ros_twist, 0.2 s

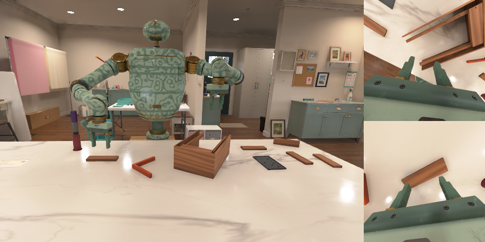R 451 -273 80, 0 -1 -100, -31 -95 1, 70. L 419 319 272, 0 -1 -100, 35 -94 0, 48. Base. Camera 1358 35 417, -97 11 -23, 10 99 2

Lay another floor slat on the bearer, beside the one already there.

right_twist: {linear: {x: 0.002, y: 0.003, z: -0.020}, angular: {x: 0.04, y: 0.02, z: 1.24}}
right_gripper: {position: 0.070}
left_twist: {linear: {x: 0.000, y: 0.000, z: 0.000}, angular: {x: 0.00, y: 0.00, z: 0.00}}
left_gripper: {position: 0.048}
cmd_vel: {linear: {x: 0.000, y: 0.000}, angular: {z: 0.00}}
